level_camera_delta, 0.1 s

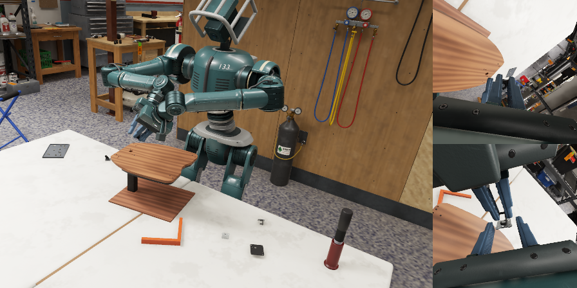R -230 490 1104, -33 71 -62, -80 -56 -21, 42. L -219 482 1079, -60 73 34, -80 -57 -18, 11. Base. Camera 808, 4 41 91, 100 -10 0

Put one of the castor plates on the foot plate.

R502496504 L500500500500500500489
